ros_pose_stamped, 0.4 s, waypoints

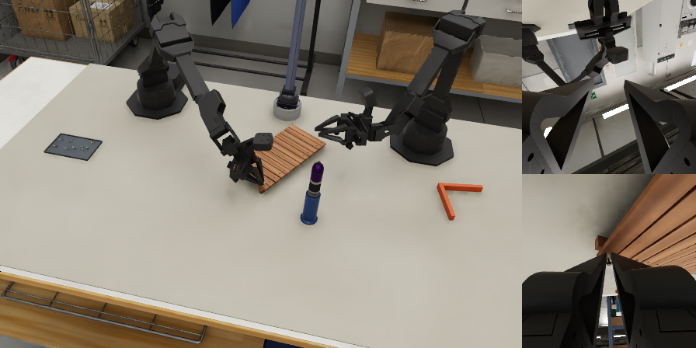R 406 -8 38, -2 60 -80, -100 0 3, 6. L 333 134 196, 34 -94 1, 91 33 26, 36. Camera 1261 138 887, -72 -12 -69, -21 98 4
right_pose: {position: {x: 0.4056, y: -0.0079, z: 0.0383}, orientation: {x: -0.667, y: 0.676, z: 0.232, w: 0.213}}
right_gripper: {position: 0.0059}
left_pose: {position: {x: 0.3330, y: 0.1336, z: 0.1959}, orientation: {x: 0.477, y: 0.519, z: -0.328, w: 0.629}}
left_gripper: {position: 0.0355}

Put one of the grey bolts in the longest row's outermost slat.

right_pose: {position: {x: 0.4055, y: -0.0081, z: 0.0363}, orientation: {x: -0.666, y: 0.676, z: 0.232, w: 0.212}}
right_gripper: {position: 0.0017}
left_pose: {position: {x: 0.3328, y: 0.1335, z: 0.1961}, orientation: {x: 0.477, y: 0.519, z: -0.329, w: 0.629}}
